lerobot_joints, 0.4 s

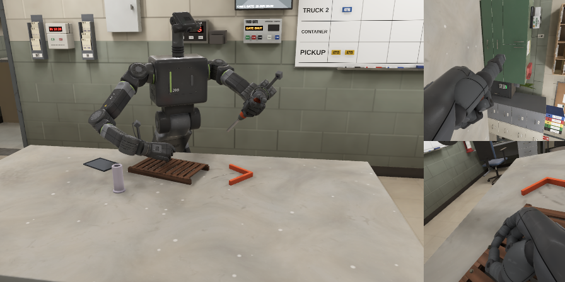R joints 44 43 -43 73 120 -88 -32, 413 -188 59, -66 45 -60, 48 87 11, 0, tips 18 39 106, 19 52 108, 6 45 63, -10 43 56, -22 42 51. L joints 76 11 -41 49 92 -36 85, 761 3 354, 23 -93 28, -80 -2 60, 0, tips 68 -94 80, 22 -38 70, 5 -32 59, -11 -31 59, -28 -41 71. Torso joints 249. Base. Camera 1906 -591 618, -88 36 -31, 38 92 -1
{"right_j1.pos": 44.2, "right_j2.pos": 42.7, "right_j3.pos": -42.6, "right_j4.pos": 72.8, "right_j5.pos": 120.3, "right_j6.pos": -87.9, "right_j7.pos": -32.3, "right_grip.pos": 0, "right_thumb_x.pos": 17.8, "right_thumb_y.pos": 39.1, "right_thumb_z.pos": 105.8, "right_index_x.pos": 19.2, "right_index_y.pos": 51.5, "right_index_z.pos": 107.6, "right_middle_x.pos": 6.1, "right_middle_y.pos": 44.7, "right_middle_z.pos": 62.8, "right_ring_x.pos": -9.7, "right_ring_y.pos": 42.8, "right_ring_z.pos": 55.6, "right_little_x.pos": -21.8, "right_little_y.pos": 41.5, "right_little_z.pos": 51.1, "left_j1.pos": 75.6, "left_j2.pos": 11.1, "left_j3.pos": -40.9, "left_j4.pos": 48.7, "left_j5.pos": 92.2, "left_j6.pos": -35.7, "left_j7.pos": 84.5, "left_grip.pos": 0, "left_thumb_x.pos": 67.9, "left_thumb_y.pos": -93.9, "left_thumb_z.pos": 79.8, "left_index_x.pos": 22.0, "left_index_y.pos": -38.3, "left_index_z.pos": 69.6, "left_middle_x.pos": 5.1, "left_middle_y.pos": -32.1, "left_middle_z.pos": 58.9, "left_ring_x.pos": -10.9, "left_ring_y.pos": -30.6, "left_ring_z.pos": 59.0, "left_little_x.pos": -27.9, "left_little_y.pos": -40.7, "left_little_z.pos": 71.0, "t1.pos": 249.5, "forward.pos": 0.0, "left.pos": 0.0, "turn_left.pos": 0.0}

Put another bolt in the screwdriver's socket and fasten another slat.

{"right_j1.pos": 46.1, "right_j2.pos": 38.9, "right_j3.pos": -44.6, "right_j4.pos": 68.4, "right_j5.pos": 124.3, "right_j6.pos": -82.3, "right_j7.pos": -17.7, "right_grip.pos": 0, "right_thumb_x.pos": 17.9, "right_thumb_y.pos": 42.8, "right_thumb_z.pos": 104.4, "right_index_x.pos": 19.7, "right_index_y.pos": 47.8, "right_index_z.pos": 105.2, "right_middle_x.pos": 6.1, "right_middle_y.pos": 44.7, "right_middle_z.pos": 62.7, "right_ring_x.pos": -10.7, "right_ring_y.pos": 42.5, "right_ring_z.pos": 55.7, "right_little_x.pos": -21.4, "right_little_y.pos": 41.5, "right_little_z.pos": 51.1, "left_j1.pos": 75.8, "left_j2.pos": 11.2, "left_j3.pos": -41.1, "left_j4.pos": 48.6, "left_j5.pos": 92.0, "left_j6.pos": -35.9, "left_j7.pos": 84.9, "left_grip.pos": 0, "left_thumb_x.pos": 64.8, "left_thumb_y.pos": -95.3, "left_thumb_z.pos": 80.1, "left_index_x.pos": 22.7, "left_index_y.pos": -40.6, "left_index_z.pos": 64.3, "left_middle_x.pos": 5.1, "left_middle_y.pos": -35.3, "left_middle_z.pos": 55.4, "left_ring_x.pos": -11.0, "left_ring_y.pos": -33.1, "left_ring_z.pos": 55.5, "left_little_x.pos": -27.9, "left_little_y.pos": -40.8, "left_little_z.pos": 69.2, "t1.pos": 249.7, "forward.pos": 0.1, "left.pos": 0.1, "turn_left.pos": 0.0}
